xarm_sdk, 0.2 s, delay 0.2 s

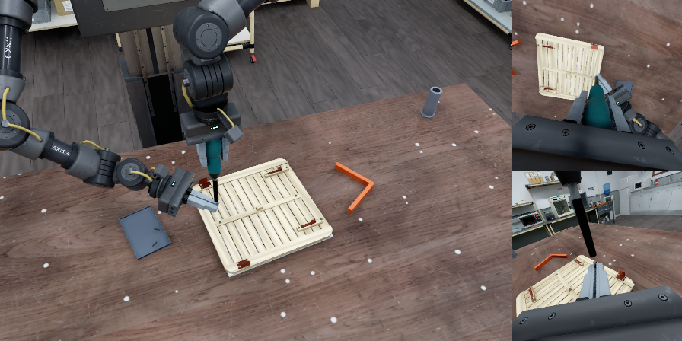R 536 33 154, 56 80 -23, 82 -58 0, 2. L 544 42 329, 0 -1 -100, 5 -100 1, 34. Base. Camera 1189 -86 1007, -63 22 -74, 32 95 1
right.set_servo_cartesian([535.9, 32.5, 153.9, 179.0, -76.9, 55.9])
right.set_gripper_position(14)
left.set_servo_cartesian([544.2, 42.4, 328.6, 179.3, 0.3, 2.6])
left.set_gripper_position(266)
base.move(0.0, 0.0, 0.0)

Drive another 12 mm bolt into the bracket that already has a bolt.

right.set_servo_cartesian([535.7, 32.7, 154.0, 179.0, -76.9, 55.9])
right.set_gripper_position(22)
left.set_servo_cartesian([544.3, 43.4, 318.0, 179.3, 0.3, 2.5])
left.set_gripper_position(3)
